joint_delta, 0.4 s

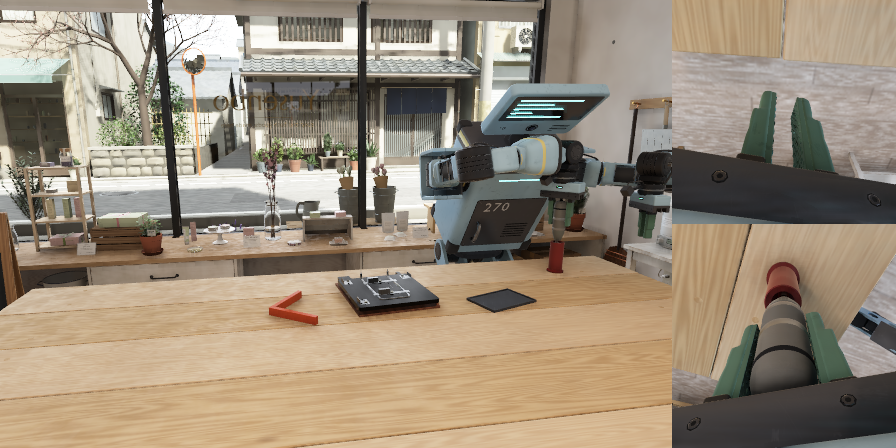R joints 133 11 -84 114 -77 93 -21, 364 18 919, -1 0 -100, -82 -57 0, 37. L joints 115 59 -70 125 94 -103 146, 427 260 883, 0 0 -100, -99 17 0, 15. Torso joints 307. Base. Camera 1568 -855 1201, -97 15 -21, 15 99 -1

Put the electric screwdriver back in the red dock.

R485502484506482488501490 L494500496500495504498500 T505 B500500500
